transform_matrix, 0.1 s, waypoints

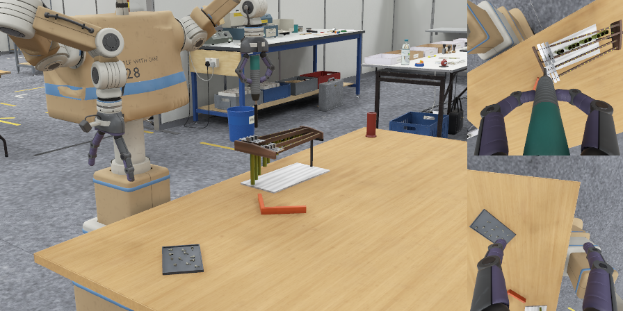R 303 -319 215, -10 0 -100, -100 -1 10, 126, tips 0 -74 146, 0 74 147. L 311 264 345, 1 1 -100, 42 91 1, 24, tips 0 21 130, 0 -19 130. Base. Camera 1453 -1219 640, -62 74 -27, 77 64 -3
right matrix: 0.006 -0.995 -0.097 0.303 -1.000 -0.006 -0.001 -0.319 0.000 0.097 -0.995 0.215; gripper: 0.126; thumb: 0.000 -0.074 0.146; index: 0.000 0.074 0.147
left matrix: -0.908 0.420 0.005 0.311 0.420 0.908 0.005 0.264 -0.003 0.007 -1.000 0.345; gripper: 0.024; thumb: 0.000 0.021 0.130; index: 0.000 -0.019 0.130
base: 0.000 0.000 0.000

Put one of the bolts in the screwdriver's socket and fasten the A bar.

right matrix: 0.006 -0.995 -0.097 0.303 -1.000 -0.006 -0.003 -0.318 0.003 0.097 -0.995 0.215; thumb: 0.000 -0.074 0.147
left matrix: -0.907 0.420 0.005 0.312 0.420 0.907 0.002 0.265 -0.003 0.004 -1.000 0.346; gripper: 0.009; thumb: 0.000 0.008 0.123; index: 0.000 0.002 0.118
base: 0.000 0.000 0.101
